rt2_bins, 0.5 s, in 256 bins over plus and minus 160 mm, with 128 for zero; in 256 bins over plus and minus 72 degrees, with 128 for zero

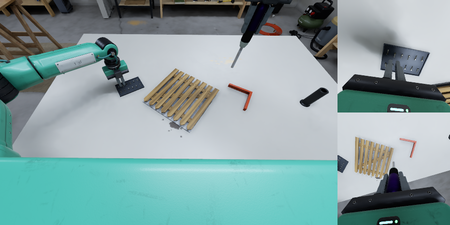R 571 -256 372, -1 0 -100, -17 -99 1, 30. L 645 267 43, 0 0 -100, 51 -86 0, 9. Base. Camera 124 0 593, 52 0 -86, 1 -100 0

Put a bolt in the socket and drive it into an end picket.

0 131 222 142 127 128 97 255 128 128 128 128 128 128 233 128 128 128
